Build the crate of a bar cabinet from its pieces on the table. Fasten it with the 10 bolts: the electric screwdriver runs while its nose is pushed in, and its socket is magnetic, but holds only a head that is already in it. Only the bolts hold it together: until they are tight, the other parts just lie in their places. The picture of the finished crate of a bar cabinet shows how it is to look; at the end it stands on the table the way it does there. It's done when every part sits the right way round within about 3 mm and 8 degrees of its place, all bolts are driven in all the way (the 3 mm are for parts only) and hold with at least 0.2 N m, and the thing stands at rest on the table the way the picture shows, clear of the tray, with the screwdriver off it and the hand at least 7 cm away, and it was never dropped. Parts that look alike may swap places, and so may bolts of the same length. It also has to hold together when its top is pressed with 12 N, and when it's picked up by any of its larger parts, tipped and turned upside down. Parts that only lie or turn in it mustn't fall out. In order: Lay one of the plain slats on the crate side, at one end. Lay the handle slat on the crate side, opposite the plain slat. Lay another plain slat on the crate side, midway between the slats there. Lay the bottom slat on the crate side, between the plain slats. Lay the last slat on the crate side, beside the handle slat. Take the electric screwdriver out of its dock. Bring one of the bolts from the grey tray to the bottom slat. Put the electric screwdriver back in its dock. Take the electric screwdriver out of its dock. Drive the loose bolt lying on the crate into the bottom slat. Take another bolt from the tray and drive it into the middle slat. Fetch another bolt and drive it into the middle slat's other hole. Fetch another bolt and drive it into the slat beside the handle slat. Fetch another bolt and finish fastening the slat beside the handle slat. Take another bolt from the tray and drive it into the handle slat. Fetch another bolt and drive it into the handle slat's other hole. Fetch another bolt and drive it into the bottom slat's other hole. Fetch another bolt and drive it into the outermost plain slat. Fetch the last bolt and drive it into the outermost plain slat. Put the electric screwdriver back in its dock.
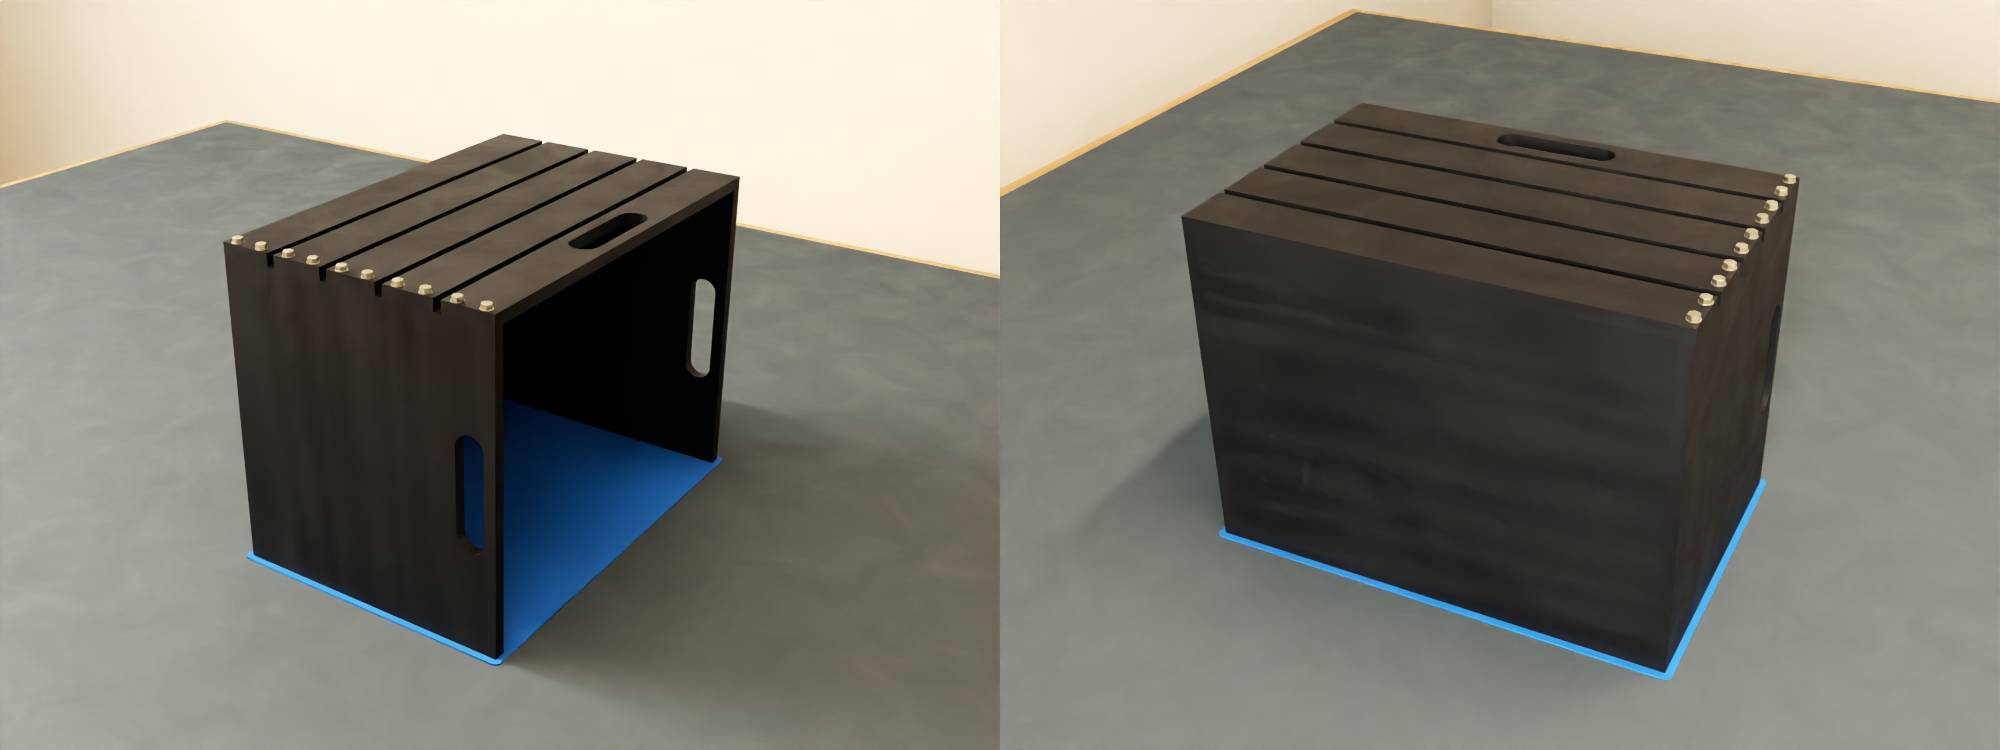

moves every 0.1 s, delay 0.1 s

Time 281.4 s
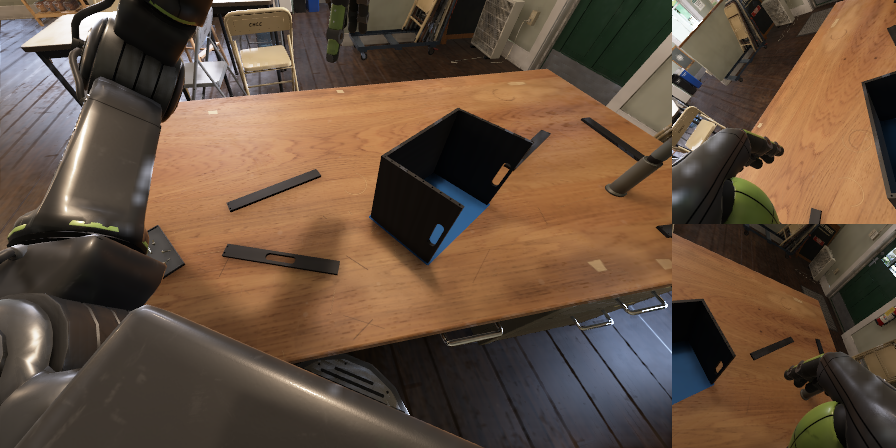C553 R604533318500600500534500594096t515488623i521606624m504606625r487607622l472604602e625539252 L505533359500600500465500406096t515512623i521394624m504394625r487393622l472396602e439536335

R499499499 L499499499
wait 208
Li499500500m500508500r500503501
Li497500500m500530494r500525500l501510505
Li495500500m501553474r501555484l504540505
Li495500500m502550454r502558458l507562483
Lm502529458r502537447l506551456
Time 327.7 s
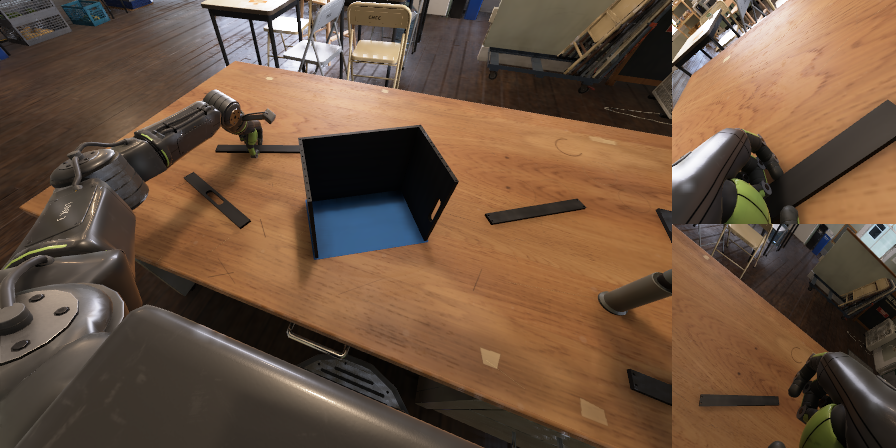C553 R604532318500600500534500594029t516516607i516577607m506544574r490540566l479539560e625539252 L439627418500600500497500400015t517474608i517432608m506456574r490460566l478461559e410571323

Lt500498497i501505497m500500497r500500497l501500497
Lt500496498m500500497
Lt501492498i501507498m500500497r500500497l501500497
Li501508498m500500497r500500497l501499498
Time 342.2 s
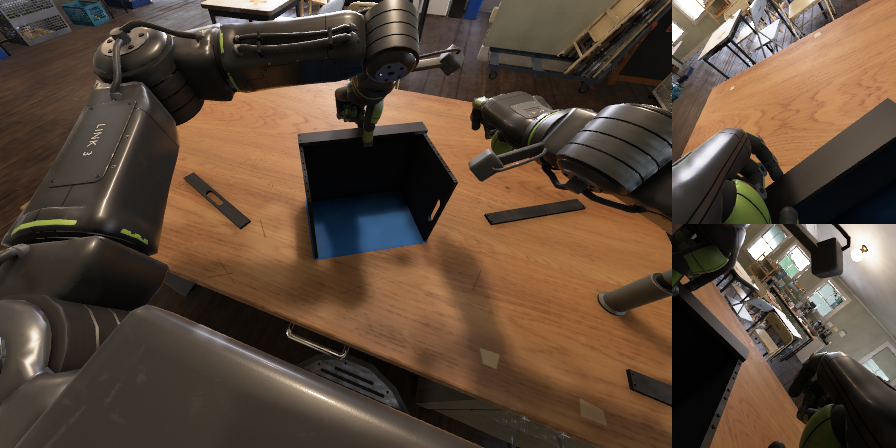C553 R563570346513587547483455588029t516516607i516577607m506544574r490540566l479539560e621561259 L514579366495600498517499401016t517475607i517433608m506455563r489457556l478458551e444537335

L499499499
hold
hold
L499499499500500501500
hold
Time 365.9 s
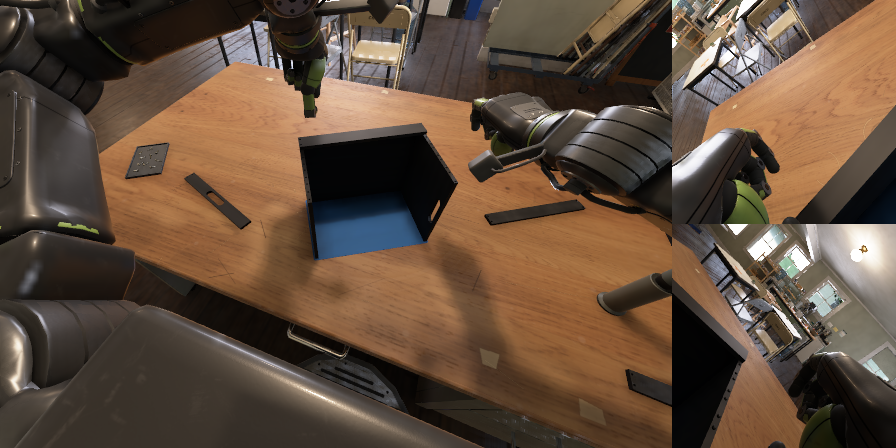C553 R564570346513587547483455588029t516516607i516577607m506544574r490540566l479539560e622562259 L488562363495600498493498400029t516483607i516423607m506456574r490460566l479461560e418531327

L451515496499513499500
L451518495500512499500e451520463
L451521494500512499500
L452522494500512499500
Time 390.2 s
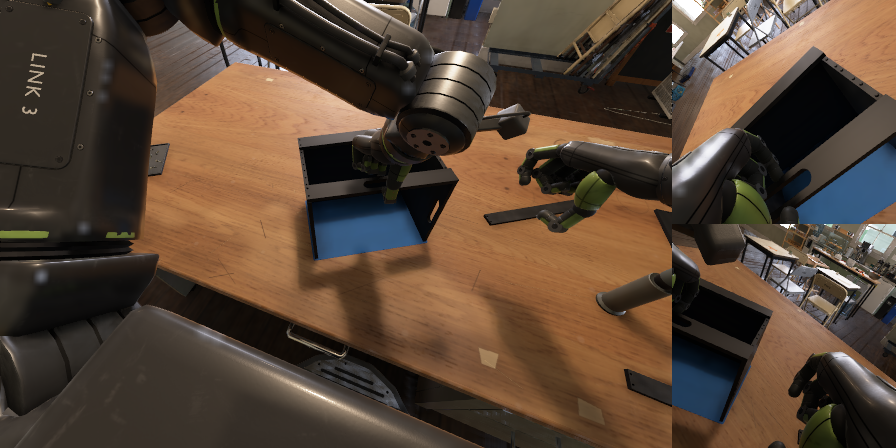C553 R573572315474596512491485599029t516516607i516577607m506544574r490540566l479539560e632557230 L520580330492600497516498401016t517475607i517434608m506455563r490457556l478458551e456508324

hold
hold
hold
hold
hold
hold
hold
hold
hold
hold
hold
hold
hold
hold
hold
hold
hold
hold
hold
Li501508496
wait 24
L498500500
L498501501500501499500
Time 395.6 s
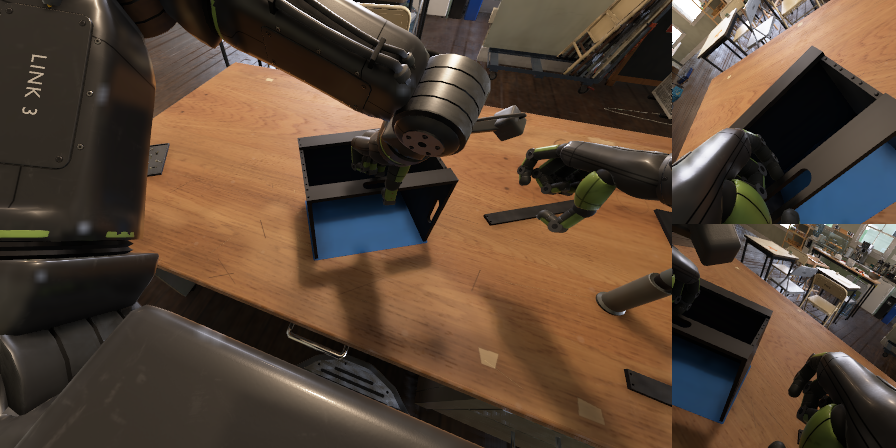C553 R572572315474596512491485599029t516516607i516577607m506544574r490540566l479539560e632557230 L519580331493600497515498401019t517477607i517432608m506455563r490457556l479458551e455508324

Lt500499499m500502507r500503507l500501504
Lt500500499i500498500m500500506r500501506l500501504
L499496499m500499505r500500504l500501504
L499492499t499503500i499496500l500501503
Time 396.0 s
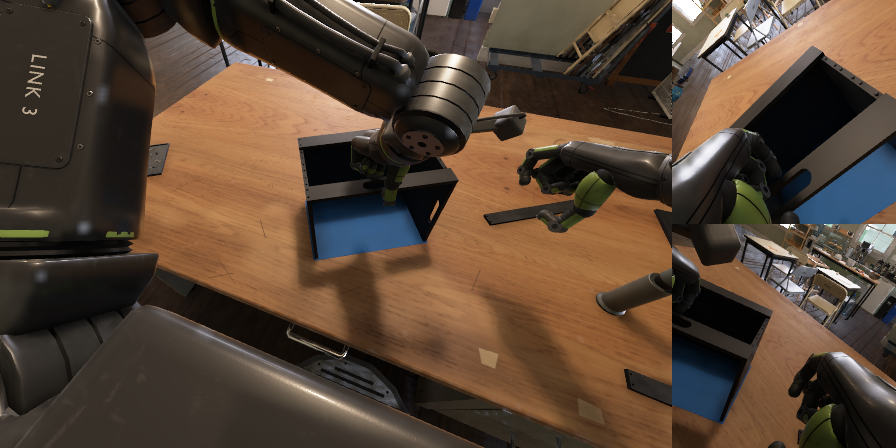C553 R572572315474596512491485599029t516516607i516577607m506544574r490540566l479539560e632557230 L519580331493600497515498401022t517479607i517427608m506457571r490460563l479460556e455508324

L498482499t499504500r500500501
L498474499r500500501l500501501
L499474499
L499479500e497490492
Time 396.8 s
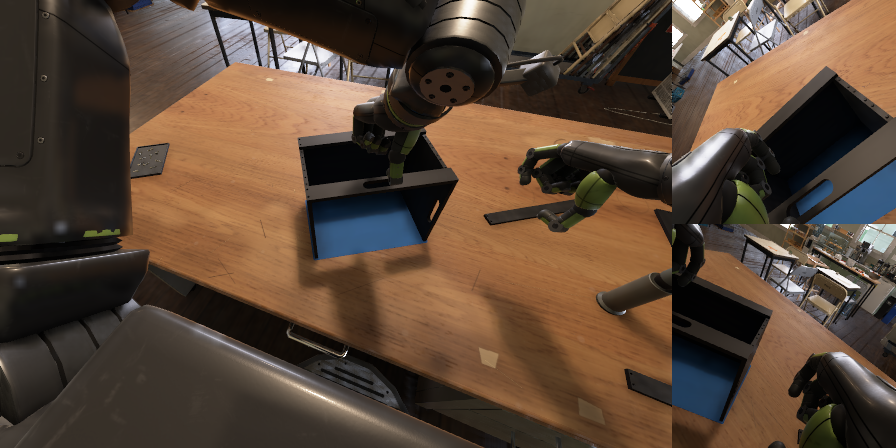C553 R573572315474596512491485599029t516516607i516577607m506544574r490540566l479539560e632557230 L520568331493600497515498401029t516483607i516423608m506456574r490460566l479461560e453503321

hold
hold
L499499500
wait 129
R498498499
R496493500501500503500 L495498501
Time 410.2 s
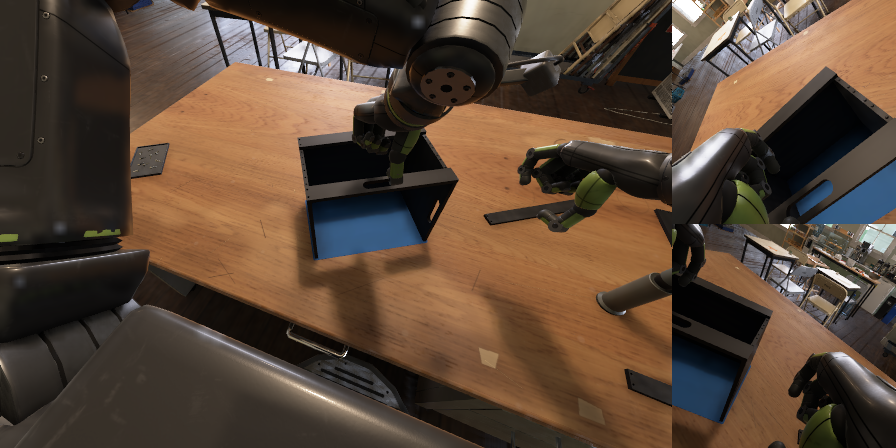C553 R573572315474596512491485599029t516516607i516577607m506544574r490540566l479539560e632557230 L520568331493600497515498401029t516483607i516423608m506456574r490460566l479461560e453503321

R493486502502499507500 L489496503501502499500
R487476506504499513500 L481493507501503499500
R480467510506498519500 L474490511500504499500
R476460511507498523500 L469487515500505499500
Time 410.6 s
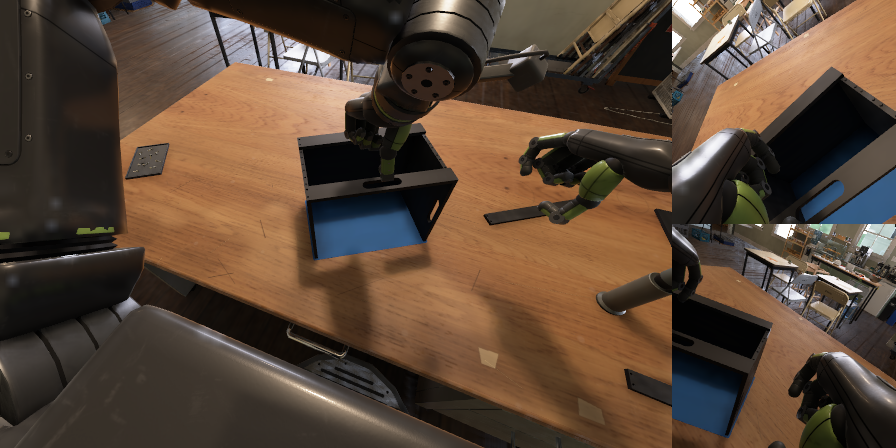C553 R569566317464592515492481598029t516516607i516577607m506544574r490540566l479539560e631557230 L516566332494600498513499401029t516483607i516423608m506456574r490460566l479461560e447503321

R475458511507498525500 L467486517500506499500
R478456510507498526500 L466487516500506499500
R481454508506497527500 L466487515500506498500e456510491
R486452505506497527500 L466486514501506498500
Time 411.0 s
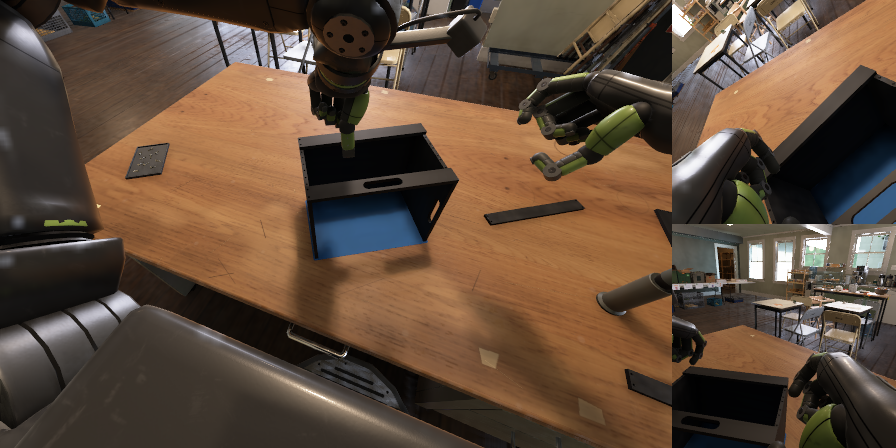C553 R559548322434572522498470595029t516516607i516577607m506544574r490540566l479539560e631559235 L503561339495600498505498400029t516483607i516423608m506456574r490460566l479461560e429507320

R491450503505497528500 L466486515501506499500
R495448502505497528500 L467487515500506499500
R497448502505496528500 L467487514500506499500
R500450501505496528500 L467487514501506499500
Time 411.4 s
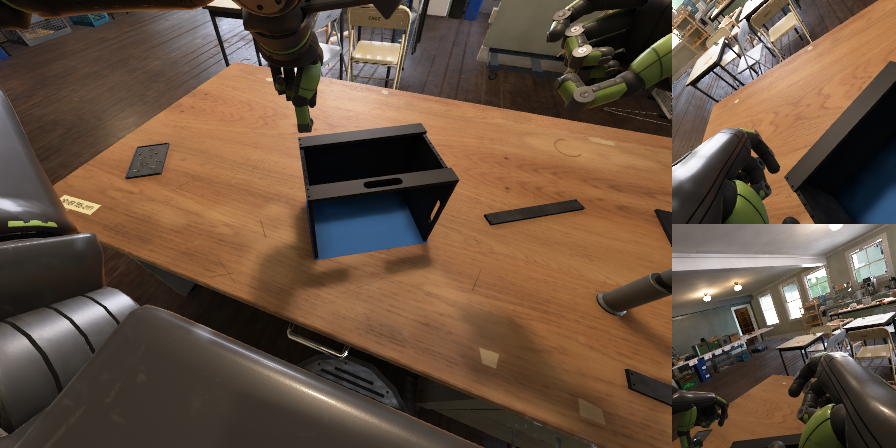C553 R554525324410538522508464593029t516516607i516577607m506544574r490540566l479539560e630562240 L489556346498600499495499400029t516483607i516423608m506456574r490460566l479461560e412513315

R505450500504496529500e495506512 L466487514501506499500
R512452498504496528500 L468488514500505499500
R518453496504495528500 L470488514500505499500
R523454495503495529500 L477490511501504499500e485509489
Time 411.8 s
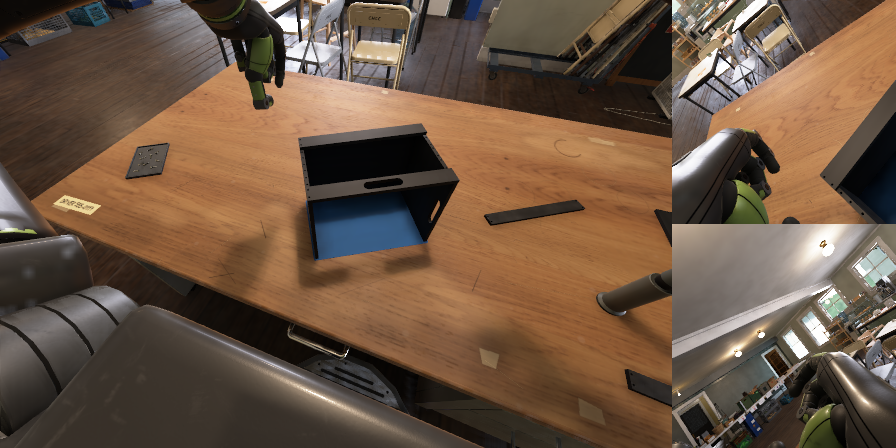C553 R556503324402497518518463591029t516516607i516577607m506544574r490540566l479539560e628566245 L475551353499600500487499401029t516483607i516423608m506456574r490460566l479461560e399521310

R526454495503495529500 L485493506501503500500
R530457495503494529500 L492495502
R532462495503494529500
R537469495503494529500 L500499499500500500500
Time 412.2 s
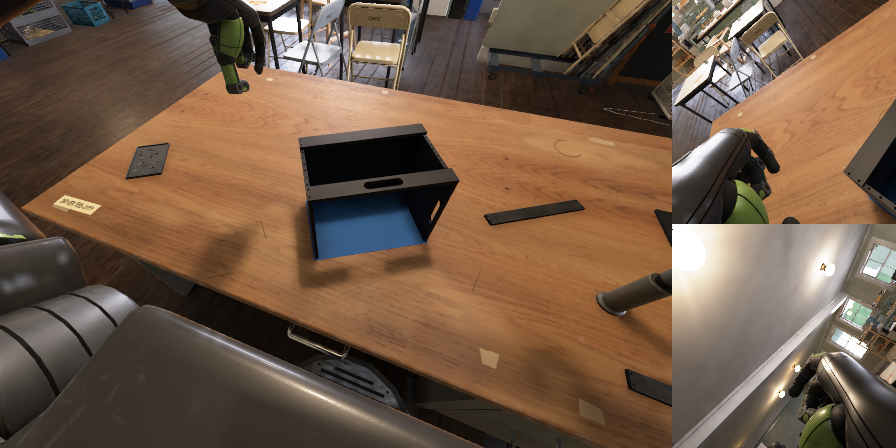C553 R568482322411456509525468591029t516516607i516577607m506544574r490540566l479539560e625569251 L467548356500600500482500402029t516483607i516423608m506456574r490460566l479461560e395524307

R541476495503494529500
R545479496503494529500
R547479496503494528500
R548481497503493528500
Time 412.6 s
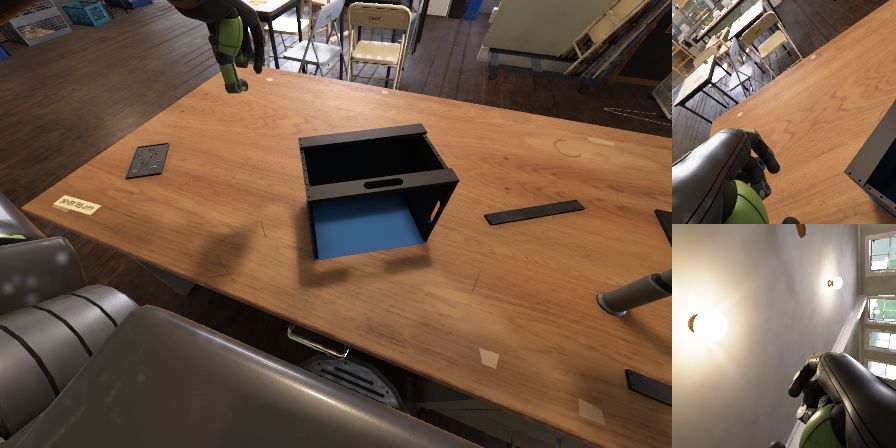C553 R586470321437422500529476593029t516516607i516577607m506544574r490540566l479539560e621574255 L467548356500600500482500402029t516483607i516423608m506456574r490460566l479461560e394524307

R549486498503493529500
R548495500503493528500
R548503501503494527500
R549508502502494527500
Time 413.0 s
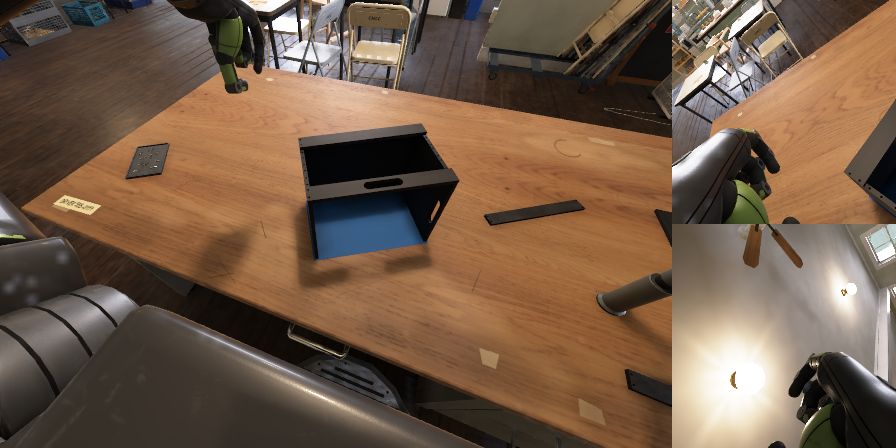C553 R609464320474404491527484595029t516516607i516577607m506544574r490540566l479539560e617576260 L467548356500600500482500402029t516483607i516423608m506456574r490460566l479461560e394524307

R550510501502494528500
R549512501503493528500e490506510
R546513501503494526500
R530509501502496518500
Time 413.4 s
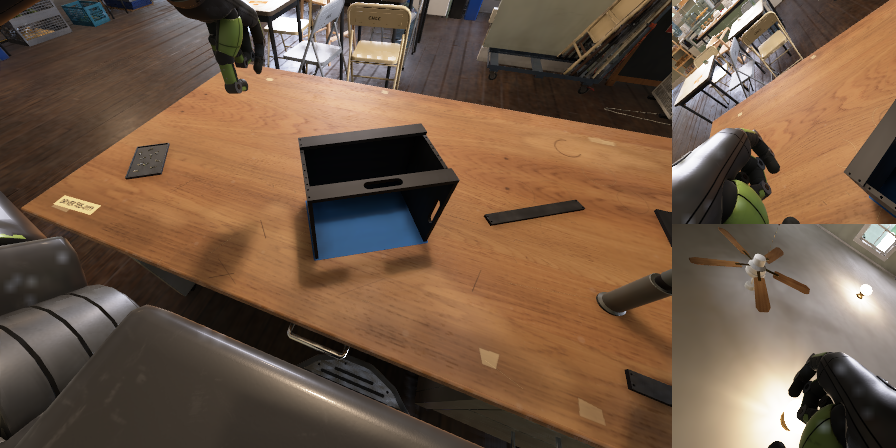C553 R629467321510401488524490597029t516516607i516577607m506544574r490540566l479539560e614579263 L467548356500600500482500402029t516483607i516423608m506456574r490460566l479461560e394524306

R512503499
hold
hold
R499499499500500500500
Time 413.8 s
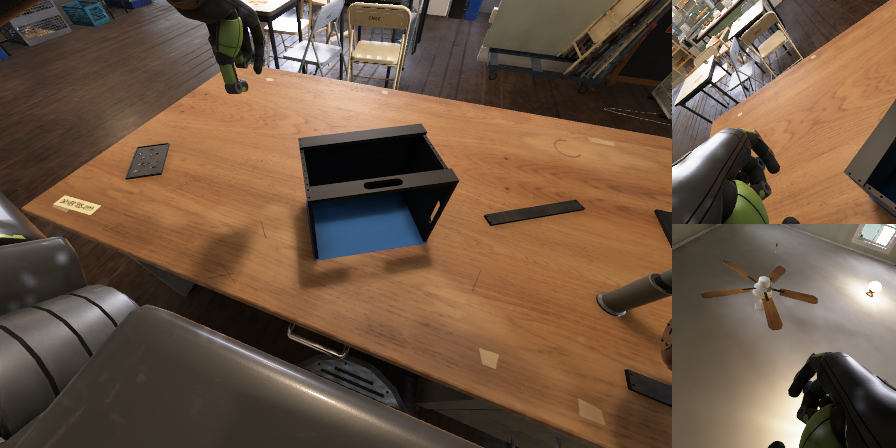C553 R640471321531406486521493597029t516516607i516577607m506544574r490540566l479539560e613580265 L467548356500600500482500402029t516483607i516423608m506456574r490460566l479461560e394524306

hold
R502501500500499502500
R515511502501497511500
R529524505502495521500 L499498499
R535533508503495525500
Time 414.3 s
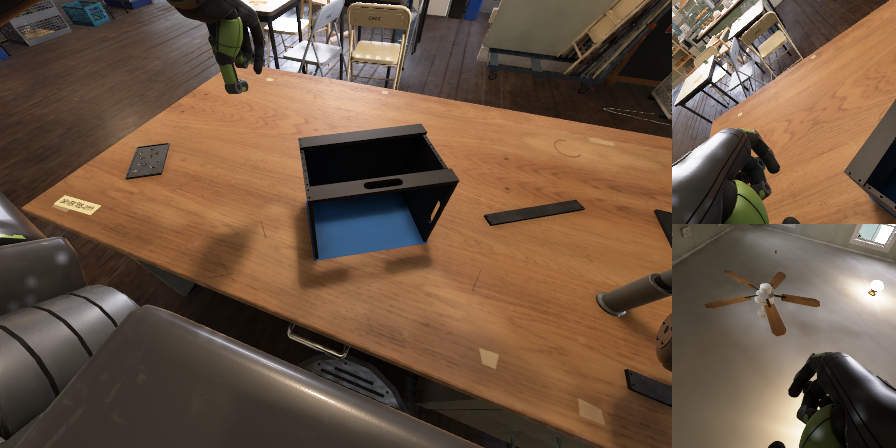C553 R643473322537408487520494598029t516516607i516577607m506544574r490540566l479539560e612580265 L467548356500600500482500402029t516483607i516423608m506456574r490460566l479461560e394524306

R536536508503495526500 L500498499500500499500
R536537508502495526500
R535536506502495525500 L500499498
R532537507503495525500
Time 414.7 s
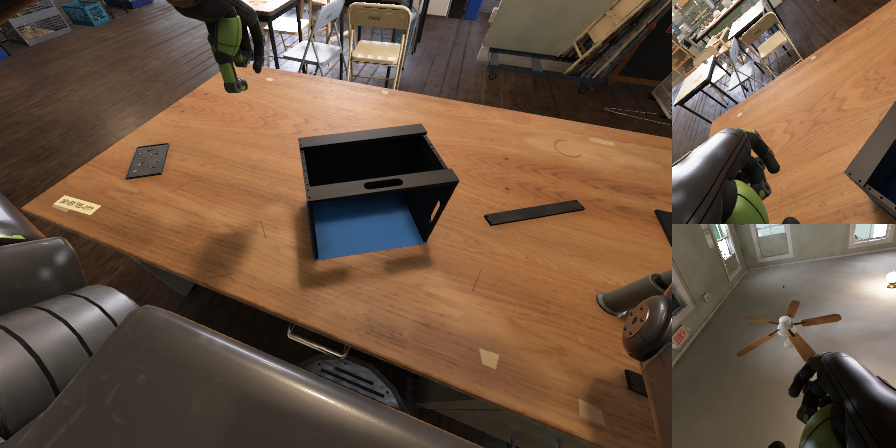C553 R662491326573432488513497599029t516516607i516577607m506544574r490540566l479539560e607584268 L467548356501600500482500402029t516483607i516423608m506456574r490460566l479461560e394524306

R527539508503495526500
R519542510502495525500e487504511
R512545510501496524500
R509549510501496525500
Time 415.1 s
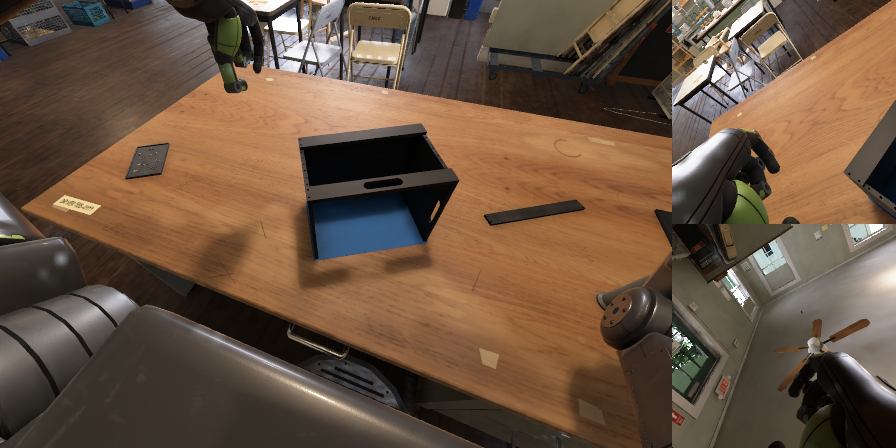C553 R672510331593463493507497600029t516516607i516577607m506544574r490540566l479539560e603585272 L467548356501600500482500402029t516483607i516423608m506456574r490460566l479461560e394524306

R508549509501496525500
R508549509501496524500
R507549509501496524500
R503548509501497525500e489501508
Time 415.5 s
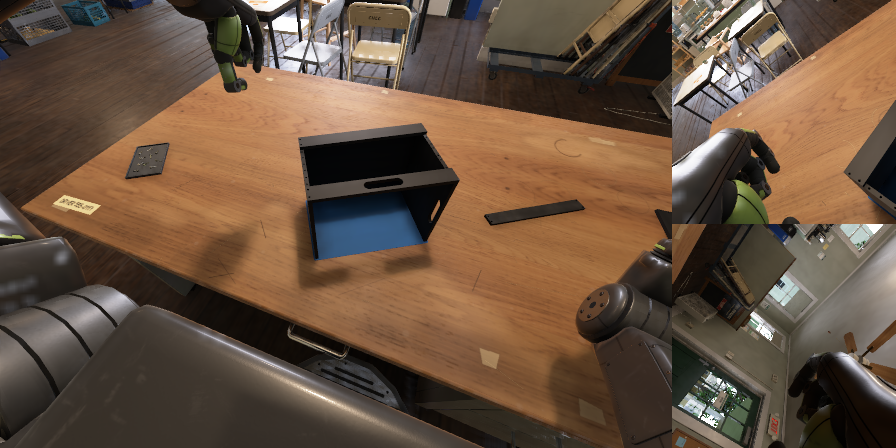C553 R676533336600498498502498600029t516516607i516577607m506544574r490540566l479539560e598588274 L467548356501600500482500402029t516483607i516423608m506456574r490460566l479461560e394524306

R498549510500497525500
R491548509500497524500e493503503
R486548508499497524500e497506498
R483548507499497524500
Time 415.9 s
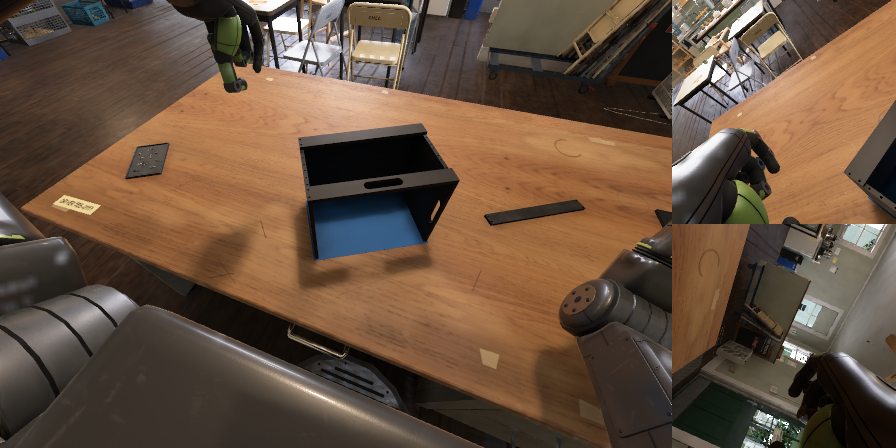C553 R674556340594534503498498600029t516516607i516577607m506544574r490540566l479539560e595589276 L467548356501600500482500402029t516483607i516423608m506456574r490460566l479461560e394524306

R483548506499496524500e501506495
R483547506499496524500
R482546506498497524500
R477544506498497525500e500504497
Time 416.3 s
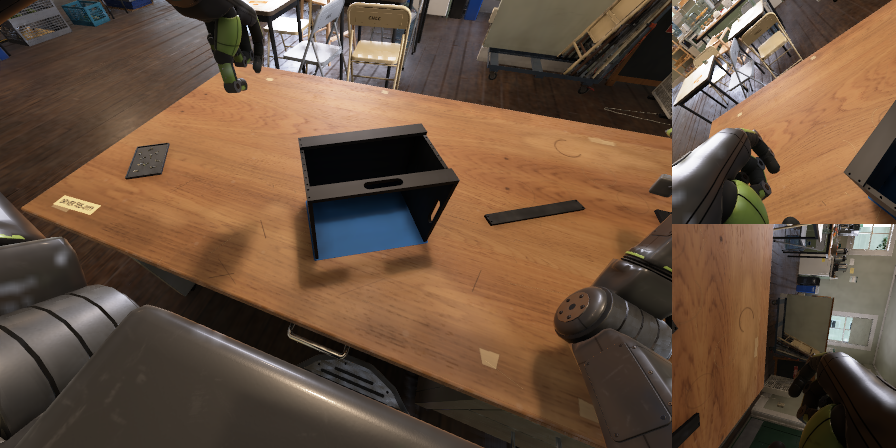C553 R666578343576564506494498600029t516516607i516577607m506544574r490540566l479539560e594592275 L467548356501600500482500402029t516483607i516423608m506456574r490460566l479461560e394524306

R473540504498497525500
R469536501497496524500e500505496
R463533501496496524500e499505497
R462532499496496525500e500506495
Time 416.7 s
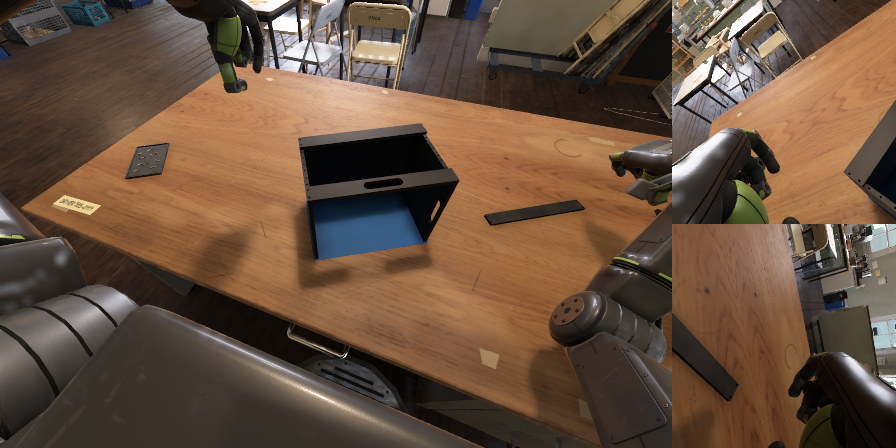C553 R652597345548587506489499599029t516516607i516577607m506544574r490540566l479539560e593594274 L467548356501600500482500402029t516483607i516423608m506456574r490460566l479461560e394524306

R462532499496496525500e499506496
R464531499496496524500e500506495
R466529500496496522500e500506495
R474522500497497517500
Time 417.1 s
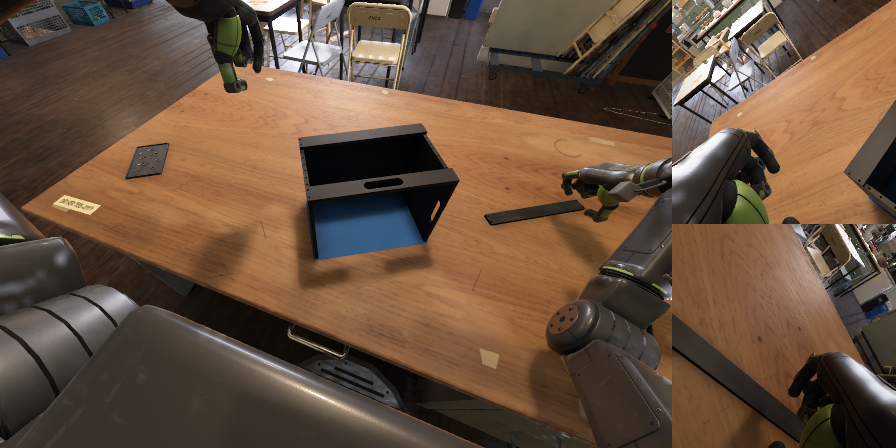C553 R635611345514599502483500599029t516516607i516577607m506544574r490540566l479539560e593597272 L467548356501600500482500402029t516483607i516423608m506456574r490460566l479461560e394524306

R483513500499498511500
R491506500500499506500
hold
hold
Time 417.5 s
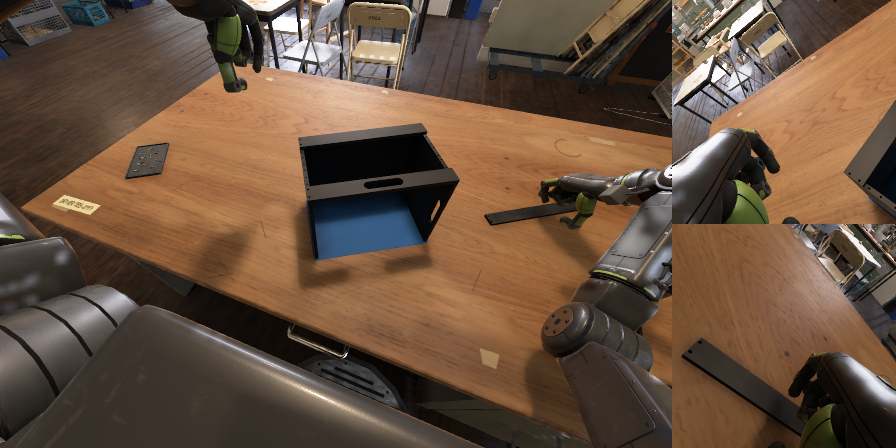C553 R628616346500600500481500598029t516516607i516577607m506544574r490540566l479539560e591599271 L467548356501600500482500402029t516483607i516423608m506456574r490460566l479461560e394524306

hold
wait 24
R501501502
R503504506
R506507512
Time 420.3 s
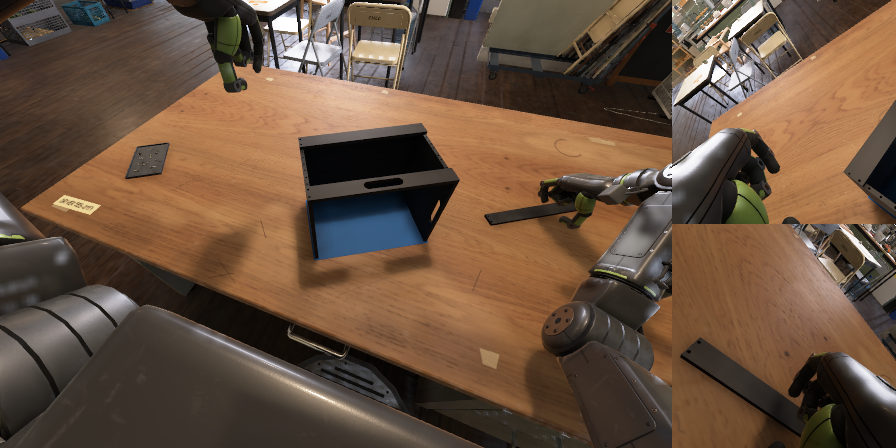C553 R628617347500600500481500598029t516516607i516577607m506544574r490540566l479539560e592598271 L467548356501600500482500402029t516483607i516423608m506456574r490460566l479461560e394524306

R508511518
R507514518
R505515514500500499500
R502514508
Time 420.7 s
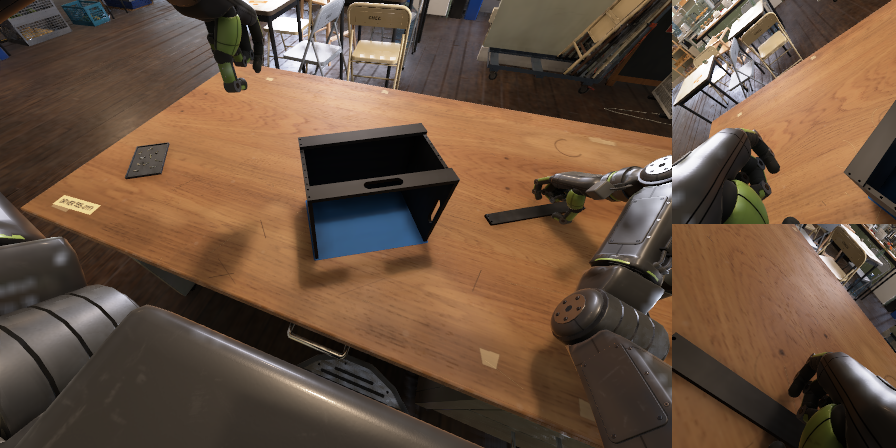C553 R631622354500600500481500598029t516516607i516577607m506544574r490540566l479539560e593593274 L467548356501600500482500402029t516483607i516423608m506456574r490460566l479461560e394524306

R500513502
R500510500500501500500
R500506499
R500502499
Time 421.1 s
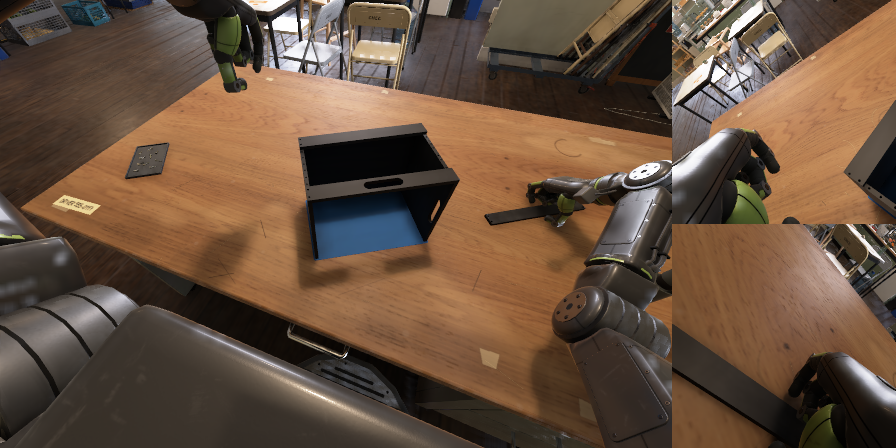C553 R631628355500600499481501598029t516516607i516577607m506544574r490540566l479539560e593593275 L467548356501600500482500402029t516483607i516423608m506456574r490460566l479461560e394524306

hold
R500500499t500501500i500498501
Rt501512500i501488501
hold
Rt502510500i502488500
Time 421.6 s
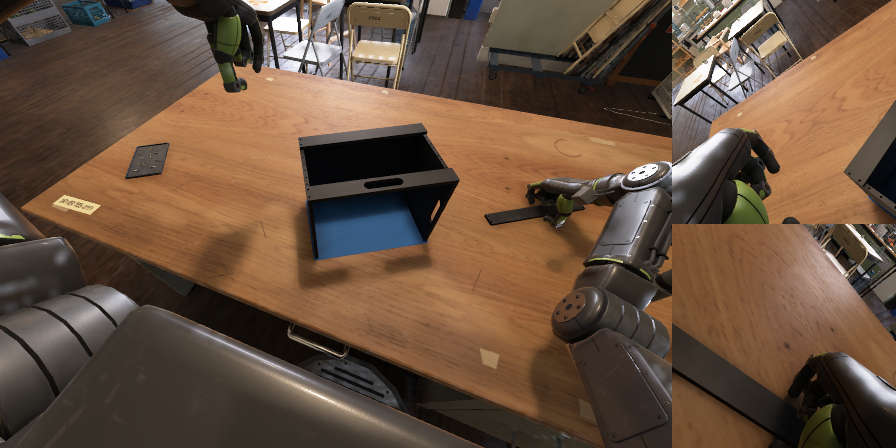C553 R631628355500600500481501598024t516519607i516574608m506544574r490540566l479539560e593593275 L467548356501600500482500402029t516483607i516423608m506456574r490460566l479461560e394524306

Rt501501500i500499500
Rt500497499i501497498m500500499r500500499l500500499
R500501498t500500498i501494497m500500497r500500497l500500497
Rt500503498i501493497l501500497
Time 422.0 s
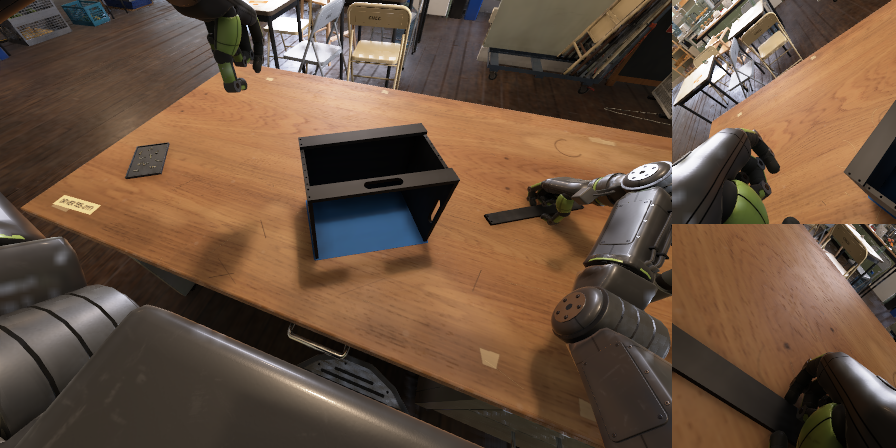C553 R631628355500600499481501598016t517524607i517568608m506544574r490540566l479539559e593593275 L467548356501600500482500402029t516483607i516423608m506456574r490460566l479461560e394524306

Rm500500497r500500497
Rt500507498i501491498m500500497r500500497l501501497
Rm500500497
Rm500500497r500500497l500500498
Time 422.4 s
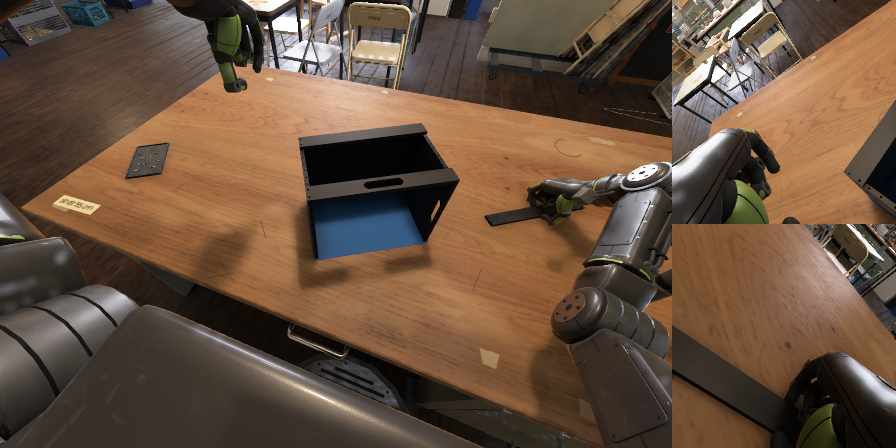C553 R631628355500600499481501598016t517524607i517566607m506544570r490540562l480539556e593593275 L467548356501600500482500402029t516483607i516423608m506456574r490460566l479461560e394524306

Rm500500497r500500497l500500498
Rm500500497l500500498
Rm500500497r500501498
Rm500500497l500501499
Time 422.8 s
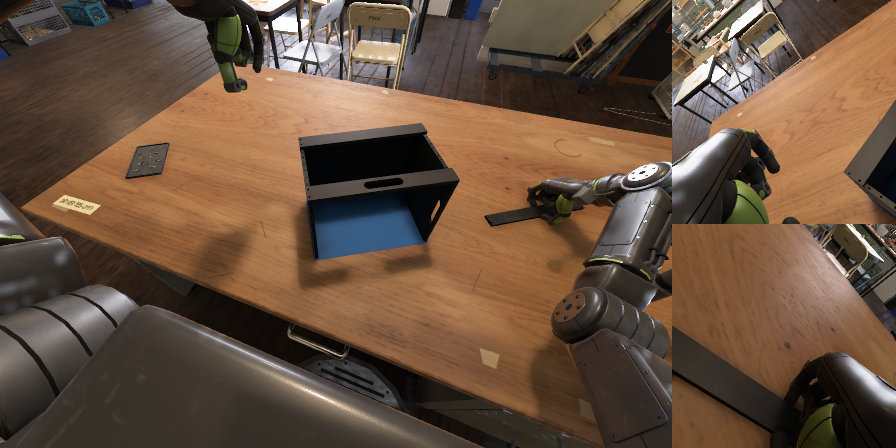C553 R631628355500600499481501598016t517524607i517566608m506544566r491540559l479540553e593593275 L467548356501600500482500402029t516483607i516423608m506456574r490460566l479461560e394524306

Rm500501498r499501498l500501499
Rm500501498
Rr499501499l500501499
hold
Rr500502499l500501499
